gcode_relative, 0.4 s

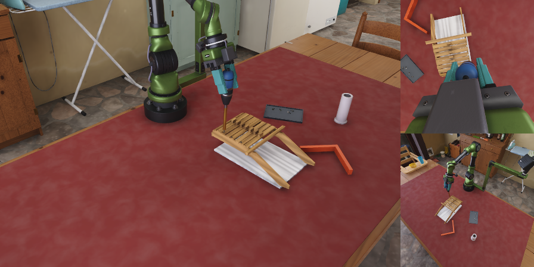R 344 -26 255, 42 -1 -91, 4 -100 3, 40. Camera 985 -755 771, -59 56 -58, 69 73 1

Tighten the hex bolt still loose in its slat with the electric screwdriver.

G91 G1 X-4.9 Y0.6 Z0.3 A0.0 B0.0 C0.0 S30.5
